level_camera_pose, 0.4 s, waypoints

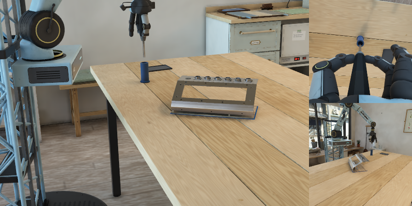R -67 351 2148, 1 100 1, -32 -1 95, 22, tips 0 -25 158, 30 94 176, 0 19 160, -30 95 176. Camera 579, -1 31 95, 100 3 0
R483588787501600501468499595022t500500500i500500500m500500500r500500500

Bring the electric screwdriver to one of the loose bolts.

R484587786500600501468499595007t500512494m500480489
